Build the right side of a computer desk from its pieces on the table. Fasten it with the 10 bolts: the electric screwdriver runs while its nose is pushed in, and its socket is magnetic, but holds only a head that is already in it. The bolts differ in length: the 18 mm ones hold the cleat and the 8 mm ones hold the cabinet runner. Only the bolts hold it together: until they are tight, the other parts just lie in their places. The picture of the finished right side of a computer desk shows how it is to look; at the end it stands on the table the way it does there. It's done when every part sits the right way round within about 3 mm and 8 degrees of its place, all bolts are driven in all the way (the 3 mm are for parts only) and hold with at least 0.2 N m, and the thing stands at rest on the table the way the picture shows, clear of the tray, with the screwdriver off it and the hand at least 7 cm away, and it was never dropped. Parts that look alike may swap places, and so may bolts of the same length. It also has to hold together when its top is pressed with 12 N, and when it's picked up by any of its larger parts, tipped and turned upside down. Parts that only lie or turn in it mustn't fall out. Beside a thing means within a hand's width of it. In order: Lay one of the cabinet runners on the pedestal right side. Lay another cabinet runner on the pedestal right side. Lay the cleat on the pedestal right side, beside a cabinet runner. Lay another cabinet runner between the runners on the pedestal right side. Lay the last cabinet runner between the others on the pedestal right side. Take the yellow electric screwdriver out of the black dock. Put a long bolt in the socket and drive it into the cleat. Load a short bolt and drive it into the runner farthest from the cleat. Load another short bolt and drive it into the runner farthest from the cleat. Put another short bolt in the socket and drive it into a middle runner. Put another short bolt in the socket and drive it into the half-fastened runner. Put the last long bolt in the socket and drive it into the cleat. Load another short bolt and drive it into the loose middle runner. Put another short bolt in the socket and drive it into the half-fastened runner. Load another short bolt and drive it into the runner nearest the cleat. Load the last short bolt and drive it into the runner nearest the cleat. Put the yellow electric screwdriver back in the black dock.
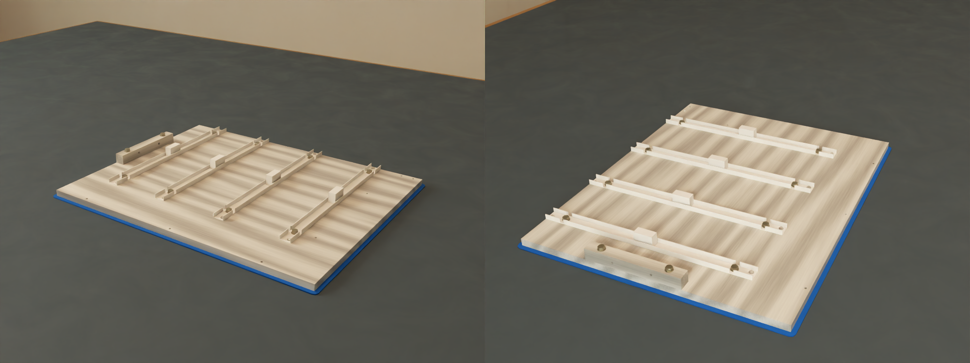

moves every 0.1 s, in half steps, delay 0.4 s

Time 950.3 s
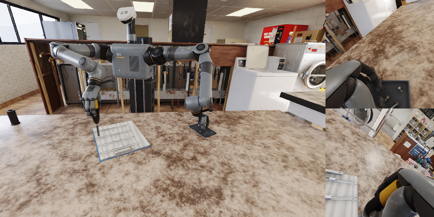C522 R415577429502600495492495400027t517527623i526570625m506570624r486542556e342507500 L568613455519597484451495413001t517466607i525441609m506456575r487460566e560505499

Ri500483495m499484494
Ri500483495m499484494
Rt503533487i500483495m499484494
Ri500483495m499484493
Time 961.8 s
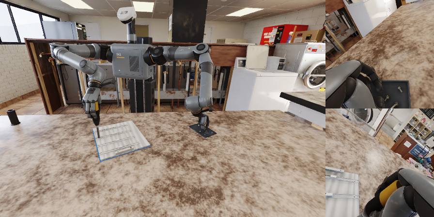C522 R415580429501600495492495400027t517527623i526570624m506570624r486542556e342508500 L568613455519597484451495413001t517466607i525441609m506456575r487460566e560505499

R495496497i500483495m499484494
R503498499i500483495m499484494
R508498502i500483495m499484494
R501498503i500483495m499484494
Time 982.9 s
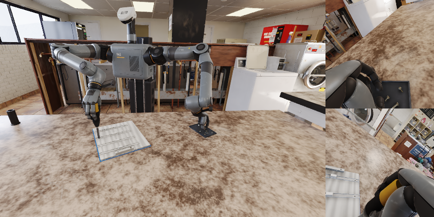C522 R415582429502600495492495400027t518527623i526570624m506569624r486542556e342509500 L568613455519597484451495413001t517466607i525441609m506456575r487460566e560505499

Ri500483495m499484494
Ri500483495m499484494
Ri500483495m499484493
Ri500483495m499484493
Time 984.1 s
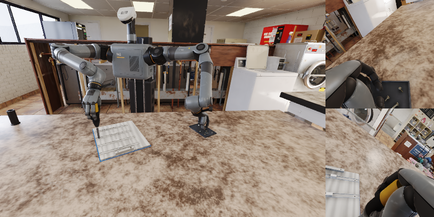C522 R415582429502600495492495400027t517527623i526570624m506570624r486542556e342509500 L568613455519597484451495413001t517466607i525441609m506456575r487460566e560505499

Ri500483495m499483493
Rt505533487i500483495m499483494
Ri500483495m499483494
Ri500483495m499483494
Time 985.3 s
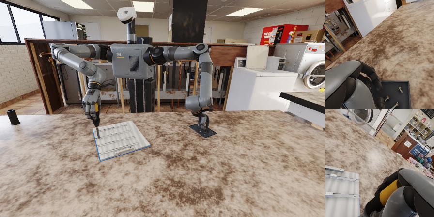C522 R415581429502600495492496400027t517527623i526570624m506570624r486542556e342509500 L569614455520597484452495412004t517468607i525439609m506456575r487460566e560506498

R499486502i500483495m499483493
R500494500i500483495m499484493
Ri500483495m499484493 Lt500500501
Ri500483495m499484493
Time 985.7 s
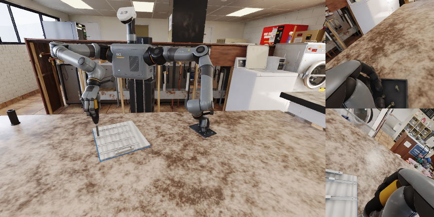C522 R415576429502600496492496400027t517527623i526570624m506570624r486542556e341506500 L570618455521597485454496411004t517468607i525439609m506456575r487460566e559509497

Ri500483495m499484494
Ri500483495m499484494
Ri500483495m499484493 L500504500
Ri500483495m499484493
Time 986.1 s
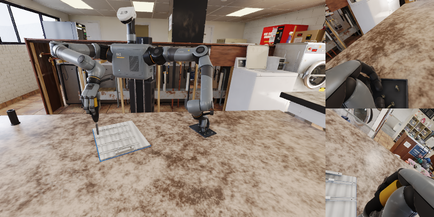C522 R415575429502600496492496400027t517527623i526570624m506570624r486542556e341505500 L570618455521597485454496411004t518468607i525439609m506456575r487460566e559509497

Rt504533487i500483495m499484493 L500500500t499501501
Ri500483495m499484493
Ri500483495m499484493
Ri500483496m499484494
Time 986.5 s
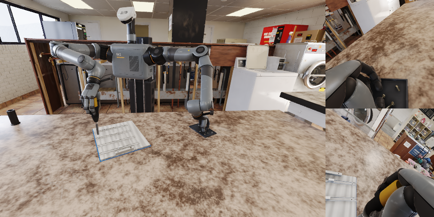C522 R415575429502600495492496400027t517527623i526570624m506570624r486542556e341505500 L570618455521597485454496411003t518468607i525439609m506456575r487460566e559509497

Ri500483495m499484494
Ri500483495m499484494
Ri500483495m499483493
Ri500483495m499484493
Ri500483495m499484493
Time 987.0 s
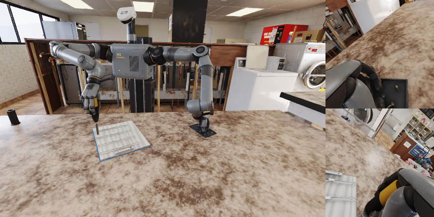C522 R415575429502600496492496400027t517527623i526570625m506570624r486542556e341505500 L570618455521597485454496411004t517468607i525439609m506456575r487460566e559509497

Ri500483495m499484493
Ri500483495m499484494
Ri500483495m499484494 Lt499502501
Ri500483495m499484494
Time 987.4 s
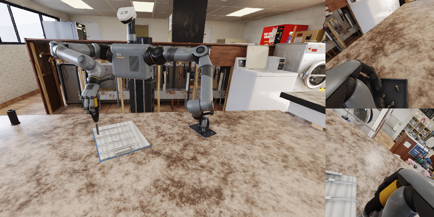C522 R415575429502600496492496400027t517527623i526570625m506570624r486542556e341505500 L570618455521597485454496411004t517468607i525439609m506456575r487460566e559509497

Ri500483495m499484493
Ri500483495m499484493
Ri500483495m499484493
Ri500483495m499484494
Ri500483495m499484494
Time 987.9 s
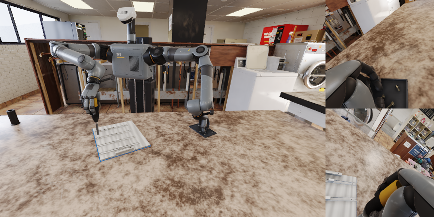C522 R415575429502600496492496400027t517527623i526570625m506570624r486542556e341505500 L570618455521597485454496411004t517468607i525439609m506456575r487460566e559509497

Ri500483495m499484493
Ri500483495m499484493
Ri500483495m499484493
Ri500483495m499484494
Ri500483495m499484494
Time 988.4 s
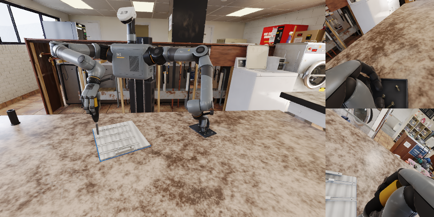C522 R415575429502600496492496400027t517527623i526570625m506570624r486542556e341505500 L570618455521597485454496411004t517468607i525439609m506456575r487460566e559508497

Ri500483495m499484493 Lt500502502
Ri500483495m499484493
Ri500483495m499484493
Ri500483495m499484494 L502502501
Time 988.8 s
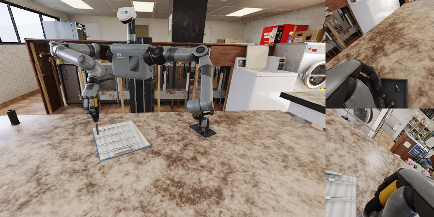C522 R415575429502600496492496400027t517527623i526570625m506570624r486542556e341505500 L570618455521597485454496411004t517468607i525439609m506456575r487460566e559508497

Ri500483495m499484494
Ri500483495m499484493
Ri500483495m499484493
Ri500483495m499484493 Lt499502501
Ri500483495m499484494
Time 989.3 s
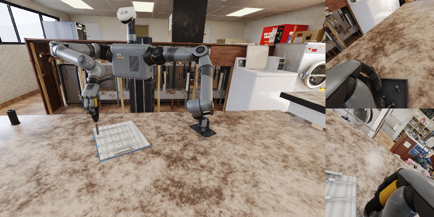C522 R415575429502600495492496400027t517527623i526570624m506570624r486542556e341505500 L570618455521597485454496411004t517468608i525439609m506456575r487460566e559508497

Ri500483495m499484494
Ri500483495m499484493
Rt503533487i500483495m499484493
Ri500483495m499484493 Lt500502500
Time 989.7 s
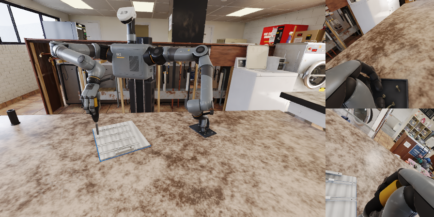C522 R415575429502600495492496400027t517527623i526570624m506570624r486542556e341505500 L570618455521597485454496411004t517468608i525439609m506456575r487460566e559508497

Ri500483495m499484493
Rt504533487i500483495m499483493
Ri500483495m499483493
Rt505533487i500483495m499483493 Lt500501501
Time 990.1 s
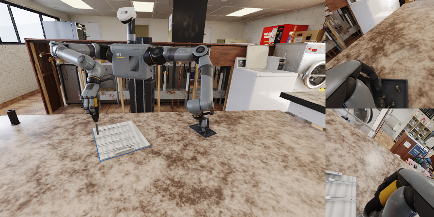C522 R415575429502600496492496400027t516527623i526570624m506570624r486542556e341505500 L570618455521597485454496411004t517468608i525439609m506456575r487460566e559508497

Ri500483495m499483493
Ri500483495m499483493
Ri500483495m499483493
Ri500483495m499483493
Ri500483495m499483493
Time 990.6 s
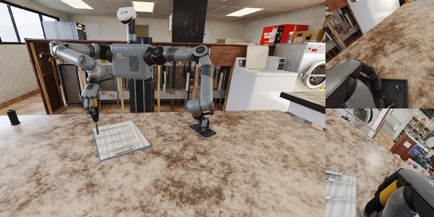C522 R415575429502600496492496400027t516527623i526570624m506570624r486542556e341505500 L570618455521597485454496411005t517469607i525439609m506456575r487460566e559508497

Ri500483495m499483493 Lt500500501
Ri500483495m499483493
Ri500483495m499483493
Ri500483495m499483493
Ri500483495m499483493
Ri500483495m499483493
Ri500483495m499483493
Ri500483495m499483493
Ri500483495m499483493
Ri500483495m499483493
Ri500483495m499483493
Ri500483495m499483493 L499500497
Ri500483495m499483493 L498502495
Ri500483495m499483493 L498502495
Ri500483495m499483493 L499502497
Ri500483495m499483493 L499502497
Ri500483495m499483493
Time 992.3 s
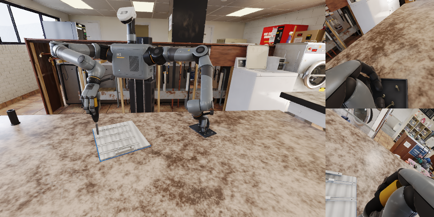C522 R415575429502600496492496400027t517527623i526570624m506570624r486542556e341505500 L569618455521597485454496411004t517468608i525439609m506456575r487460566e559509497

Ri500483495m499483493 Lt500502502
Ri500483495m499483493
Ri500483495m499483493 Lt500503502
Ri500483495m499483493
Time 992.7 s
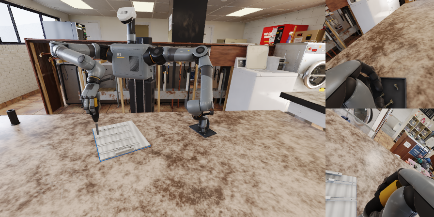C522 R415575429502600495492496400027t517527623i526570624m506570624r486542556e342505500 L569618454521597485454496411003t517467607i525439609m506456575r487460566e559509497

Ri500483495m499483493 L500504500i500501500
Ri500483495m499483493 Lt499497501i499505500
Ri500483495m499483493 Lt499496500
Ri500483495m499483493 L502506501i499505500
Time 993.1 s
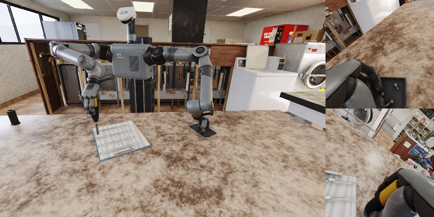C522 R415575429502600495492496400027t517527623i526570624m506570624r486542556e342505500 L569618454521597485454496411003t518467608i525439609m506456575r487460566e559509497

Ri500483495m499483493 Lt500497500i500505500
Ri500483495m499483493 Li500505500
Ri500483495m499483493 Lt500498501
Ri500483495m499483493 Lt500497501i500502500
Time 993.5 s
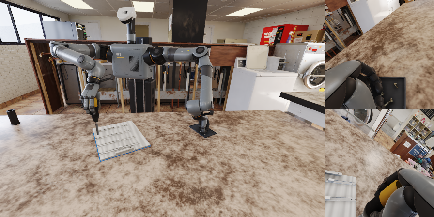C522 R415575429502600496492496400027t517527623i526570624m506570624r486542556e341505500 L569618454521597485454496411000t517464607i525444609m506456575r487460566e559509497

Ri500483495m499483493 Li500499500
Ri500483495m499483493 Lt500501500i500501499m500500499
Ri500483495m499483493 Li500502499m500500497r500500498
Rt505533486i500483495m499483493 Lt500501500i500503499
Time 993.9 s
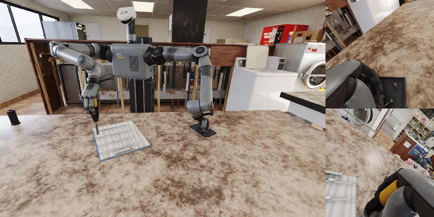C522 R415575429502600495492496400027t517527623i526570624m506570624r486542556e341505500 L569618454521597485454496411000t518462607i524449609m506456575r487460566e559509496

Ri500483495m499483493 Lm500500497r500500497
Ri500483495m499483493 Lm500500498r500499498
Ri500483495m499483493 Lm500500498r500499498
Rt505533487i500483495m499483493
